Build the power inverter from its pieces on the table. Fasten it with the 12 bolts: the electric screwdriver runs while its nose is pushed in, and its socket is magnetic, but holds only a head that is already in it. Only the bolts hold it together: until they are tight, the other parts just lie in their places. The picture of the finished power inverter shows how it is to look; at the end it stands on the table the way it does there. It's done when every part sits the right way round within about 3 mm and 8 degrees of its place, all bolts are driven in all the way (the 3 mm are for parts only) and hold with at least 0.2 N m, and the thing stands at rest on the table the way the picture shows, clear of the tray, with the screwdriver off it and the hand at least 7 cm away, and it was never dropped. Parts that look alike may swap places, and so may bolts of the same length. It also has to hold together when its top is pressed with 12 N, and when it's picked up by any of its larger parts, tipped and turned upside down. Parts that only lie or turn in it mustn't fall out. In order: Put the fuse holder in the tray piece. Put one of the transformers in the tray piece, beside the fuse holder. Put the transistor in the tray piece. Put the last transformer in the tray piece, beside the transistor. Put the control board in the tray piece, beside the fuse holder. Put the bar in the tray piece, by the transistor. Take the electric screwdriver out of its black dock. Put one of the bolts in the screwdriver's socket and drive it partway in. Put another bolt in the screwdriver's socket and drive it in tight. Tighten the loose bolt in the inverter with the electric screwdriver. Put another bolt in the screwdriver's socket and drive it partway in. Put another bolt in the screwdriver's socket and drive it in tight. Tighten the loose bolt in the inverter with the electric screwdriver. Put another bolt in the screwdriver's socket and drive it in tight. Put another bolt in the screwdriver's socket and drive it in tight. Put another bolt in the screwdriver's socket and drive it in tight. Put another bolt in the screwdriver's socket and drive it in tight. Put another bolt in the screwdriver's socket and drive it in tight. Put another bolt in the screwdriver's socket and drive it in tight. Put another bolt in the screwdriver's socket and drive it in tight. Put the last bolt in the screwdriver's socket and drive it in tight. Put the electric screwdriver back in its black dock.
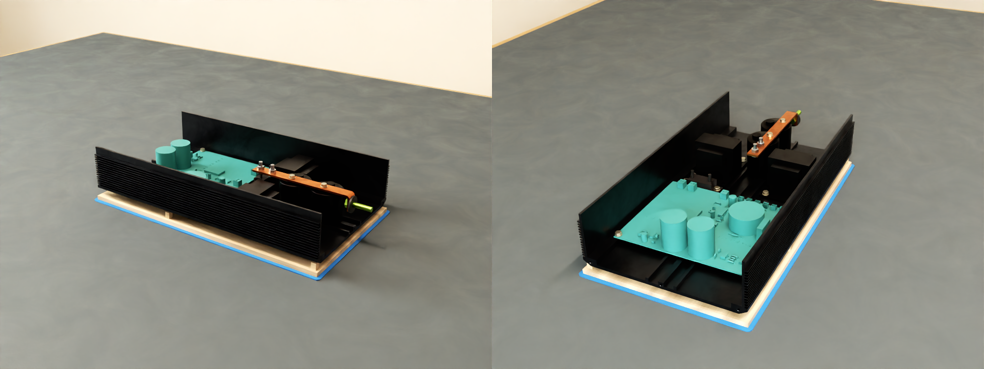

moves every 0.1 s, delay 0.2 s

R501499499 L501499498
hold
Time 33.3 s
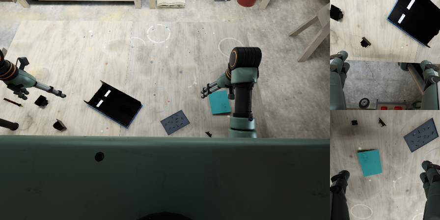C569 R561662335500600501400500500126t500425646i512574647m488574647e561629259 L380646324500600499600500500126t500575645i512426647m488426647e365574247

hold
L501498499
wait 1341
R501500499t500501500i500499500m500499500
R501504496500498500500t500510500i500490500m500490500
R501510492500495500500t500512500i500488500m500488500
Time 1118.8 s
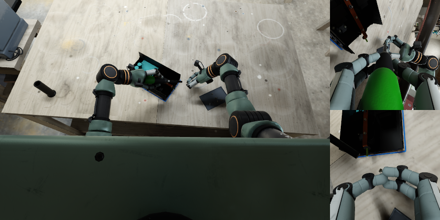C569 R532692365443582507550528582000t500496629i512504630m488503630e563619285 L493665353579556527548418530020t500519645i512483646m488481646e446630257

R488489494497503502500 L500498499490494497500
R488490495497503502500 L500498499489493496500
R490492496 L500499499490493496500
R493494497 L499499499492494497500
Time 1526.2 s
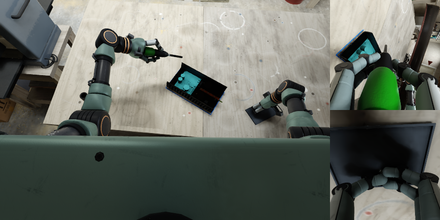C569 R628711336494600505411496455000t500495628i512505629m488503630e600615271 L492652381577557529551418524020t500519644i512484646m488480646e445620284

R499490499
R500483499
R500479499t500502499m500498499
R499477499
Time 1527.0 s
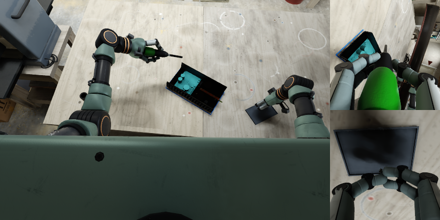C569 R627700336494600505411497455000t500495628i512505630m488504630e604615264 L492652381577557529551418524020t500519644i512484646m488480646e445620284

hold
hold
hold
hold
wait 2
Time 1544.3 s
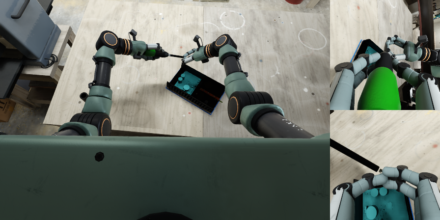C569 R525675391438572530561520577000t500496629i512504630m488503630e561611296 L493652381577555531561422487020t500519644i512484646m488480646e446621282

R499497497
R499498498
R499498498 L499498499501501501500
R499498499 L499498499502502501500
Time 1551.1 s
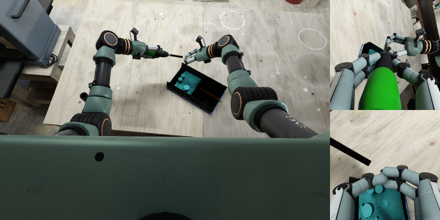C569 R530678393437572530561521577000t500495629i512505630m488503630e564606301 L493651381577556531563428471020t500519645i512484646m488480646e446621282

R503500498
hold
hold
hold
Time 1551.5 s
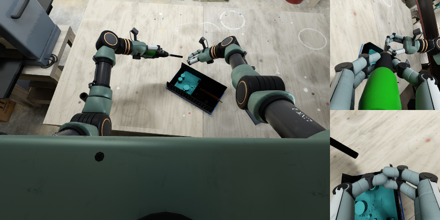C569 R533680394437572530561521577000t500495629i512505630m488503630e565603304 L493651381577556531563428471020t500519645i512484646m488480646e446621282

hold
hold
hold
hold
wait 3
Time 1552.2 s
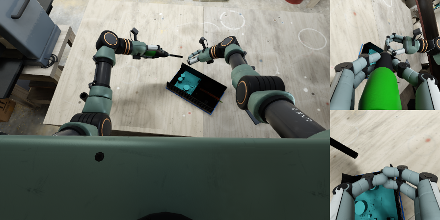C569 R533680394438572530561521577000t500495629i512505630m488503630e565603304 L493651381577556531563428471020t500519645i512484646m488480646e446621282

hold
hold
hold
hold
hold
hold
hold
hold
hold
Lt500471485
hold
hold
hold
hold
hold
hold
hold
hold
hold
hold
hold
hold
hold
Li500522490
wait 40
R498496497 L499498498499499499500
R496494497501498500500 L499498498497498499500
R491492495502497500500 L500498499494496498500
R487489494503496500500 L500498499491494496500
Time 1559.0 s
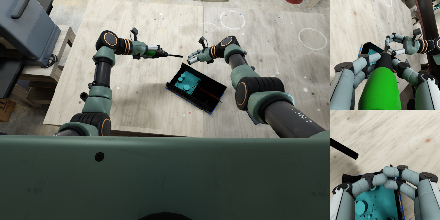C569 R532679394437572530560520577000t500495629i512505630m488503630e565604303 L493652381577556531563427473020t500519645i512484646m488480646e446621282

R485490492502496500500 L499498499490494496500
R487490494502497500500 L499498498492495498500
R491492495501498500500 L499498499496497499500
R495494496
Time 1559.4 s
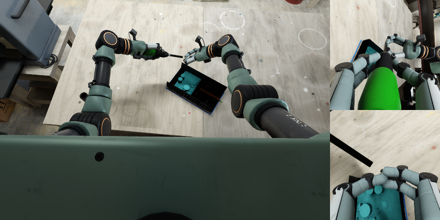C569 R526676392436571529556517581000t500495629i512505630m488503630e562608299 L493651381577556530561422488020t500519645i512484646m488480646e446621283

R499496498 L500498499
hold
hold
Lm500529485
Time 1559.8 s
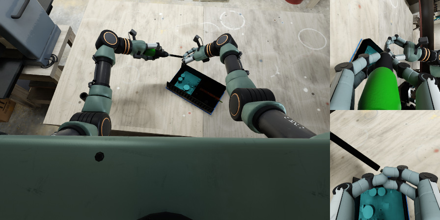C569 R525674392436571528555517582000t500495629i512505630m488503630e562609298 L493651381577556530561421490020t500519645i512484646m488480646e446621283

hold
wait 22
R499498497
R498498496
R497498496
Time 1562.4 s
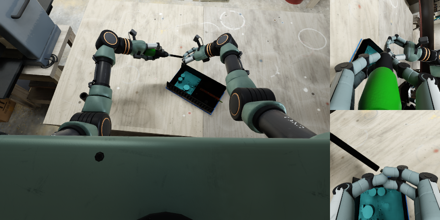C569 R525674392436571528555517582000t500495629i512505630m488503630e562609298 L493652381577556530561421490020t500519645i512484646m488480646e446621282

R497497497
R498497497 L500498498499499499500
R498498497 L500498498497498499500
R498499498 L499499499496497499500
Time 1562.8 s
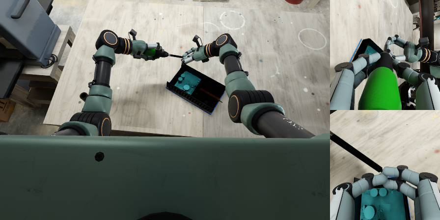C569 R524674391436571529555517582000t500495629i512505630m488503630e561610297 L493651381577556530561421490020t500519645i512484646m488480646e446621282

L499498499495497498500
L500498499495497498500m500529486
R499498498 L500498499495496498500
Rt500502499i500498499m500499499 L500498499495496498500
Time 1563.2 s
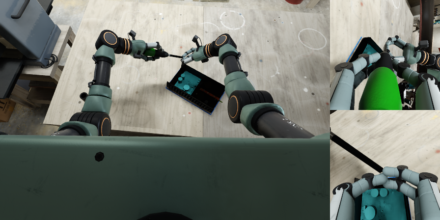C569 R524674391436571528555517582000t500496629i512505630m488503630e561610297 L492652381577556530559419499020t500519645i512484646m488480646e446620283

R500497498 L500498498495497498500
R500496499i500497499m500498499 L500498498495497498500
Rt500503498m500497498 L500499498495497498500
R500497498i500497498 L500499499495497498500
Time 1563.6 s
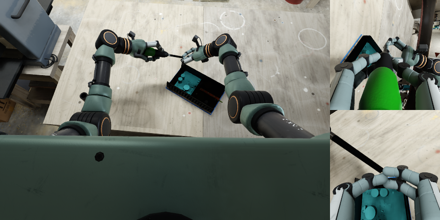C569 R524674391435571528555517582000t500496629i512505630m488503631e561610297 L492652381577556530556418508020t500519645i512484646m488480646e446620283

L500498499495496498500
R499498498i500496498 L500498499495496499500
Rt500504498m500497498 L500499498495497499500
R498499498 L500499499495497498500
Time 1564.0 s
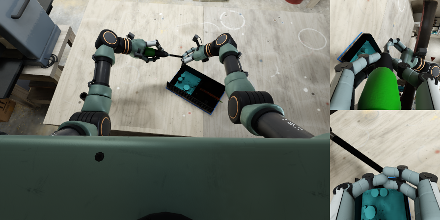C569 R524673391436571528555517582000t500496629i512505630m488503630e561611296 L492652381577556529553417518020t500519645i512484646m488480646e446620283

L500499499495497498500
Rt500503498 L500498499496497499500
hold
hold
